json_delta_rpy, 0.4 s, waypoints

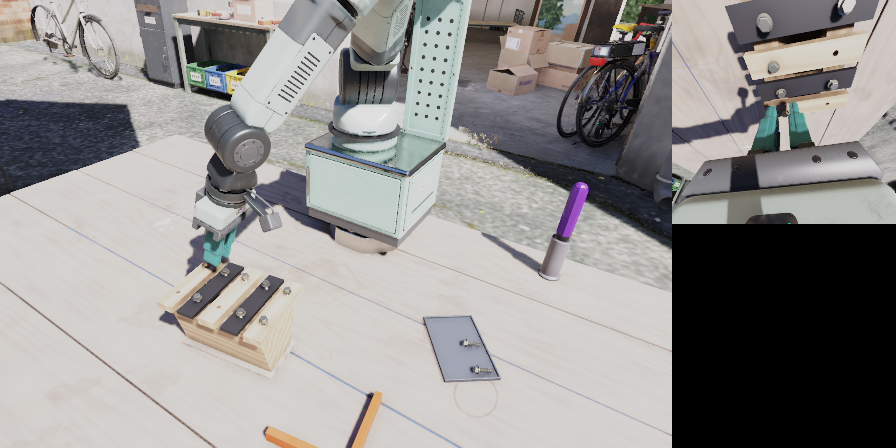R 429 -63 164, 5 -29 -96, 98 18 0, 18. Camera 817 419 596, -72 -45 -53, -55 84 2

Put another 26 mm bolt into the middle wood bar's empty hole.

{"arm": {"position": {"x": -31.2, "y": 141.9, "z": 5.4}, "rotation": {"roll": 24.7, "pitch": 4.8, "yaw": 8.3}}}
